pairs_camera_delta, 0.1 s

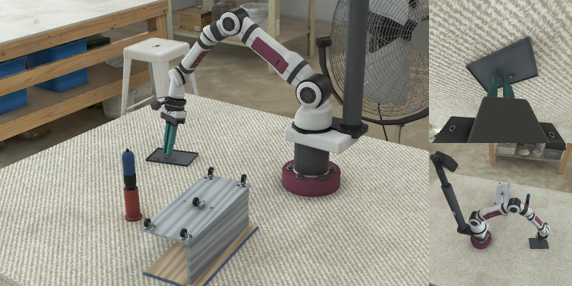R -151 23 2057, -17 95 25, 63 30 -71, 10. Camera 887, -3 -91 -41

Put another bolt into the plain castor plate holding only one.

position x=-3 y=+8 z=+2 rotation rx=+0.1 ry=+2.1 rz=+0.9 grip=-2
